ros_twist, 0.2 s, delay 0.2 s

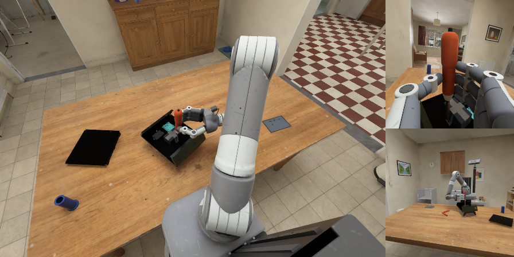R 444 -20 226, 25 97 8, 97 -25 7, 23, tips 0 -26 175, 30 20 177, 0 20 178, -30 20 178. Base. Camera 8 125 775, 56 -26 -79, -42 -91 0

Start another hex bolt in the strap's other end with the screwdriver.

twist: {linear: {x: 0.012, y: 0.000, z: -0.013}, angular: {x: 0.00, y: 0.00, z: 0.00}}
gripper: {position: 0.008}
thumb: {thumb_x: 0.000, thumb_y: 0.000, thumb_z: 0.000}
index: {index_x: 0.000, index_y: 0.000, index_z: 0.000}
middle: {middle_x: 0.000, middle_y: 0.000, middle_z: 0.000}
ring: {ring_x: 0.000, ring_y: 0.000, ring_z: 0.000}
cmd_vel: {linear: {x: 0.000, y: 0.000}, angular: {z: 0.00}}
